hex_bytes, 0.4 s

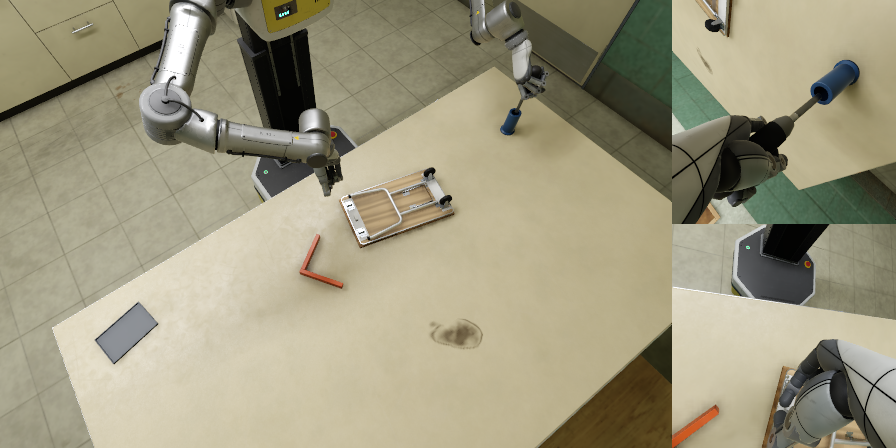R -67 1000 634, 13 77 -63, 11 62 78, 0, tips 18 40 122, 19 62 124, 7 47 80, -11 44 71. L 595 923 967, 93 33 -18, 33 -50 80, 0, tips 25 -81 121, 25 -84 102, 6 -55 88, -12 -42 78. Base. Camera 1894, -4 88 47, 100 5 0

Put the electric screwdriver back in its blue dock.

800800800800800800FFF8008008008008008008008008008008008008657C0821800800800FFF800800800800800800800800800800800800800800800
